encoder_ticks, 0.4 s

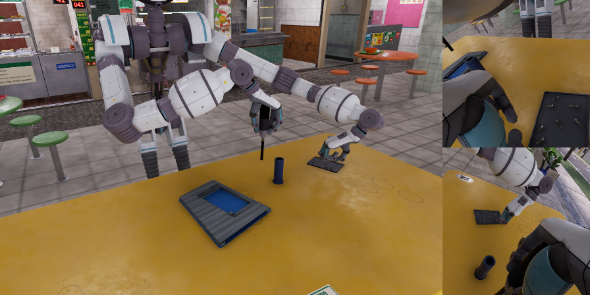R joints 77 8 -62 97 60 -80 4, 606 244 1033, -6 -5 -100, 31 95 -6, 24, tips 21 31 153, 34 74 155, 8 77 154. L joints 68 48 -46 41 90 -108 -125, 635 593 815, -13 3 -99, 42 91 -2, 3, tips 24 -41 133, 26 -75 136, 9 -54 93. Torso joints 519. Base. Camera 1530 -367 1458, -83 38 -42, 43 90 -3
2919,2142,1347,3152,2729,1134,2089,24,21,31,153,34,74,155,8,77,154,2820,2589,1524,2515,3074,820,627,3,24,-41,133,26,-75,136,9,-54,93,519,0,0,2048

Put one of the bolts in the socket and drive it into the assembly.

2909,2250,1389,3206,2805,1128,2017,10,24,63,143,31,56,148,8,62,147,2819,2589,1524,2516,3073,822,627,0,25,-50,130,28,-67,132,9,-54,90,519,0,0,2048
